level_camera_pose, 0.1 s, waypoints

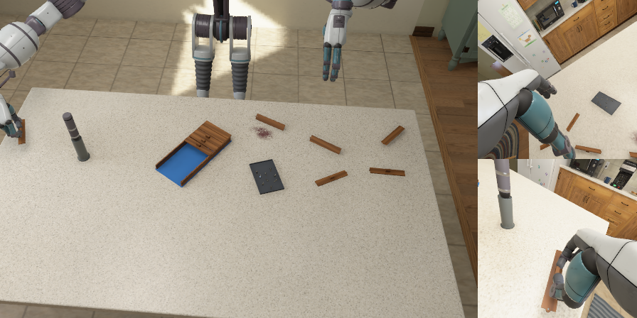R -860 1317 1209, 23 97 5, 22 -1 -97, 5, tips 24 39 133, 27 73 135, 9 56 78. L 300 936 1181, -1 100 0, 8 0 100, 119, tips 21 14 152, 30 -130 154, 6 -130 154. Base. Camera 1376, 1 77 63, 100 -1 0
R285829552523597505522499403005t500500500i500500500m500500500 L575734545499600500508500600119t500500500i500500500m500500500 B500500500

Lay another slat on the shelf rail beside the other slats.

R293826554521597509539499408000t501504498i501496498
